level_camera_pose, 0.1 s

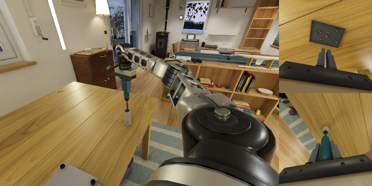R -74 317 592, 0 100 -1, -81 0 59, 31. L -567 460 -268, 0 100 0, 80 0 61, 7. Base. Head -58 30. Camera 568, 0 50 87, 100 0 0
R481579398500600499419500559031 L358615183500600500580500561007 B500500500 E500500

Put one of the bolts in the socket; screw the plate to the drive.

R481572398501600499419501559021 L358615183500600500580500561008
